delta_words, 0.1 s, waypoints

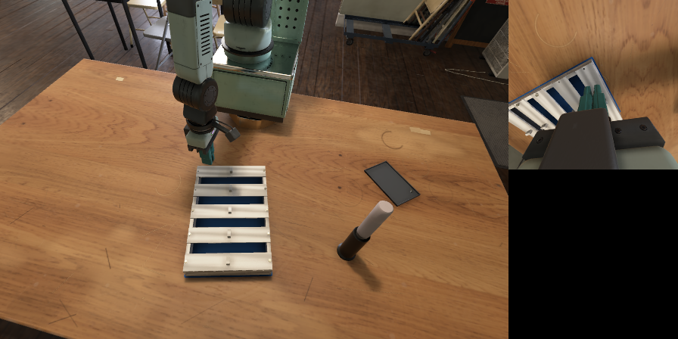R -111 555 470, 1 100 0, 27 0 96, 6. Camera 651, 3 79 62, 100 -4 0

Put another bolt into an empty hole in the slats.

R left 41 down 8 near 2 tipnear 2 cw 4 tipright 3 close 6
